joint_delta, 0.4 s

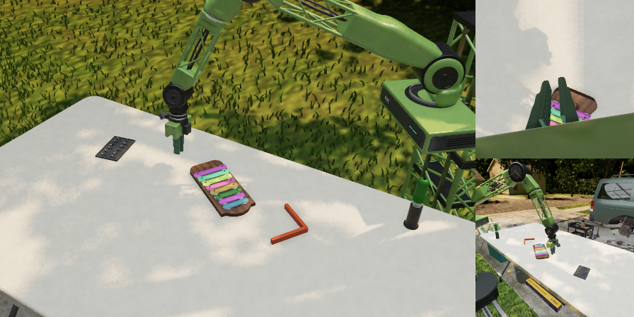R joints 11 62 93 15 24 10, 932 -138 63, 6 10 -99, -56 -82 -12, 14. Torso joints 791. Base. Camera 979 1360 1123, -14 -80 -59, -99 17 1

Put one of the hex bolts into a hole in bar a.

R489503483368495471500 B500500500
